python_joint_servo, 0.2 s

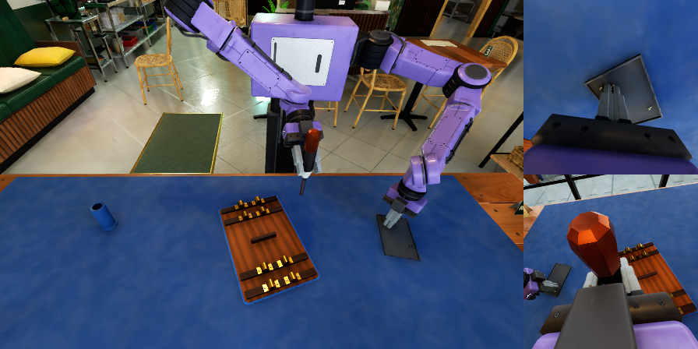R joints 123 13 54 121 18 72 -81, 515 30 231, 82 22 -53, 26 -97 0, 35. L joints 76 65 79 99 61 71 152, 492 318 17, 9 -9 -99, 71 71 0, 2. Torso joints 745. Base. Camera 989 -58 634, -74 -5 -68, -9 100 2
right.servo_j([2.138, 0.220, 0.937, 2.105, 0.313, 1.253, -1.418])
right.gripper.move(0.035)
left.servo_j([1.318, 1.139, 1.374, 1.736, 1.059, 1.236, 2.657])
left.gripper.move(0.002)
torso.move(0.745)
base.move(0.000, 0.000, 0.000)

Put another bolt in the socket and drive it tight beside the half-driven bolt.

right.servo_j([2.140, 0.220, 0.938, 2.107, 0.314, 1.255, -1.418])
right.gripper.move(0.026)
left.servo_j([1.322, 1.141, 1.374, 1.739, 1.060, 1.241, 2.655])
left.gripper.move(0.005)
